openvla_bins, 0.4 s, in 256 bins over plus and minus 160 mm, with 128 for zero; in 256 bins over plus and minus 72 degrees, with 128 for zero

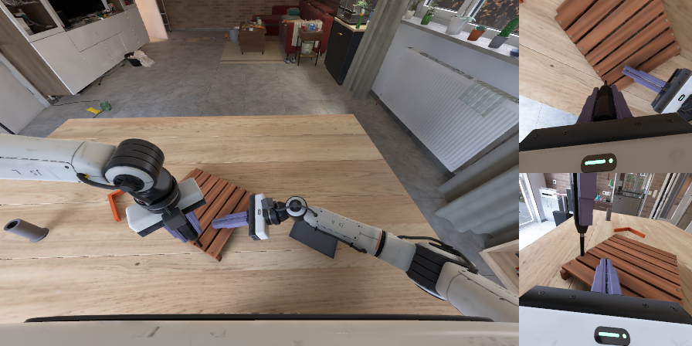R -136 163 558, -94 23 24, -3 -76 64, 2. L -179 156 452, 0 65 76, 82 -44 37, 29. Base. Head 0 50. Camera 582, 0 -64 -77

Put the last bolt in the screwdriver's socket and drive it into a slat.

128 128 128 128 128 128 0 128 124 122 128 128 128 0 128 128 128 128 128
